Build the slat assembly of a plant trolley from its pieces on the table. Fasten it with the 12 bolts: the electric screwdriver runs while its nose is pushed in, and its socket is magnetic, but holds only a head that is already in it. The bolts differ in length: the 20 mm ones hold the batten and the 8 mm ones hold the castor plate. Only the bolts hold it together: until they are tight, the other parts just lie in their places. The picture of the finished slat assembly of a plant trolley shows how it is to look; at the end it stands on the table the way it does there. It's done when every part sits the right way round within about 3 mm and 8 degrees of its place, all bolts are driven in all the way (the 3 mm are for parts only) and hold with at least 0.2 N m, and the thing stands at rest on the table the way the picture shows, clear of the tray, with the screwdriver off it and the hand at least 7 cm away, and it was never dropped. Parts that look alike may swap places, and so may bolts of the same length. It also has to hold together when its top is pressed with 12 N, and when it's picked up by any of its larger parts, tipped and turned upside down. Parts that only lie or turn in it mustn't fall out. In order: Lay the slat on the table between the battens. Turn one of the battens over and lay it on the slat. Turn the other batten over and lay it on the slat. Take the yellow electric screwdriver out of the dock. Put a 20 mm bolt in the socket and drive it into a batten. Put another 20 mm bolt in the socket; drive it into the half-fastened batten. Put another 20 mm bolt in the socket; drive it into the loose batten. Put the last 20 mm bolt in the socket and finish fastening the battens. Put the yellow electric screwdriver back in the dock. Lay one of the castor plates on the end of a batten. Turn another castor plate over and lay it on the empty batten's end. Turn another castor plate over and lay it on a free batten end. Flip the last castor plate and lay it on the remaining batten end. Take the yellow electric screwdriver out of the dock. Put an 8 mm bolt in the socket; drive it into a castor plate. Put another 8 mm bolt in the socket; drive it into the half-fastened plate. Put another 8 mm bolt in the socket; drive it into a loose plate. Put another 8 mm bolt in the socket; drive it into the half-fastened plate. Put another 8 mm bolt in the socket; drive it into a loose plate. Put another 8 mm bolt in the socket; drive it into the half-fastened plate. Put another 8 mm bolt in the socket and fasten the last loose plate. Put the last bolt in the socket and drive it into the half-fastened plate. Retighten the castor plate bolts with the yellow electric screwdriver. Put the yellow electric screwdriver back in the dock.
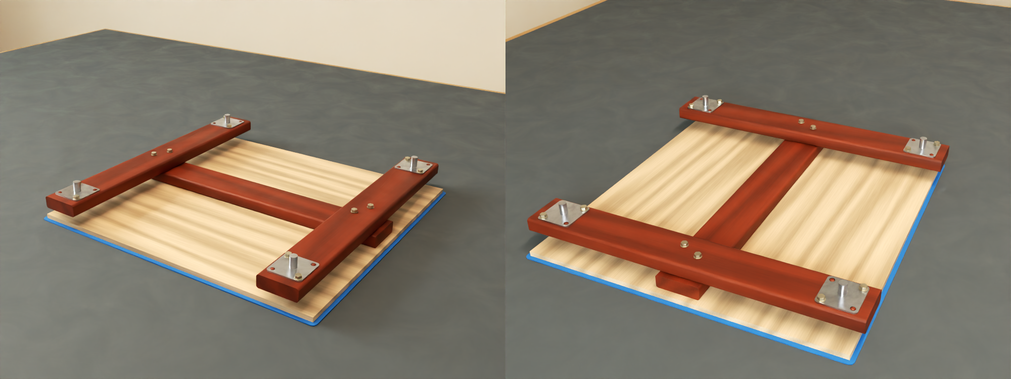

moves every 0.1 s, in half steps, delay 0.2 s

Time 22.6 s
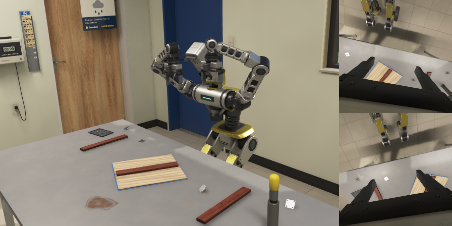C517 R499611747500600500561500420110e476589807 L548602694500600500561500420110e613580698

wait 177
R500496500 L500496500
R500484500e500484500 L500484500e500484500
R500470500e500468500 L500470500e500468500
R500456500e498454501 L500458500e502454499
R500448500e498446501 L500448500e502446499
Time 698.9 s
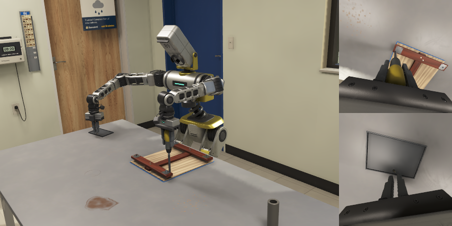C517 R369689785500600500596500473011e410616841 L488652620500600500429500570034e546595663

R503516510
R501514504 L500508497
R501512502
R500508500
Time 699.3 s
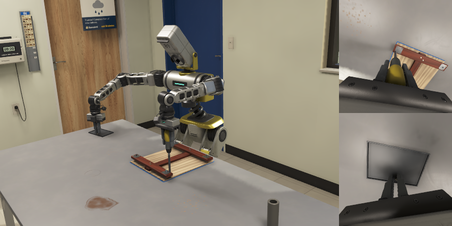C517 R371692789500600500596500471011e412616845 L488652620499600499429500570034e547595663

hold
hold
R500502500500500500496
hold
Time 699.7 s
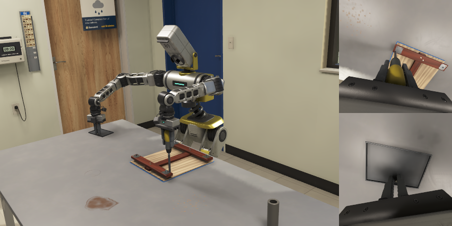C517 R371693790500600500596500471011e412616845 L488652620499600500429500570034e546595663

hold
hold
hold
hold
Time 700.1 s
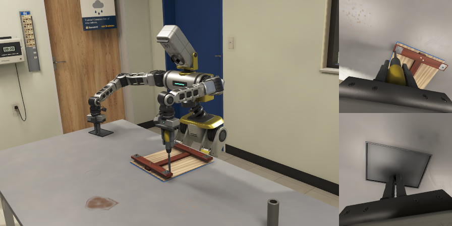C517 R371693790500600499596500471006e412616845 L488652620499600500429500570034e546595663

L500508497
hold
L499508498
hold
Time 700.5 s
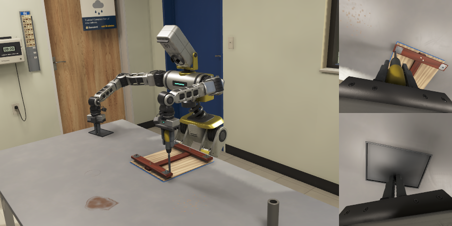C517 R371693790500600500596500471006e412616845 L488652620499600500429500570034e546595663

Re501516502
Re505524504 Le504500499
Re505524504
R499502498e504520502
